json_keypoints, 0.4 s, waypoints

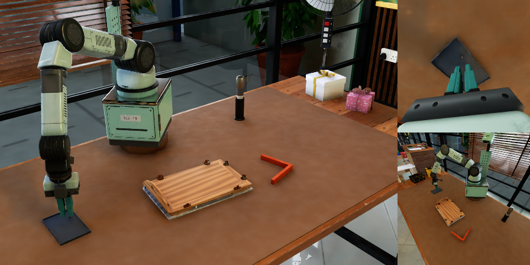R -98 -538 45, 0 0 -100, 96 28 0, 11. Camera 485 -1601 875, -14 88 -45, 99 15 -2
{"arm": {"points": [-97.7, -538.9, 165.5, -113.0, -542.8, 45.5, -83.1, -534.0, 45.4]}}

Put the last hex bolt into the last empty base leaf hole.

{"arm": {"points": [-100.5, -525.9, 136.7, -116.1, -529.8, 16.7, -85.7, -520.9, 16.7]}}
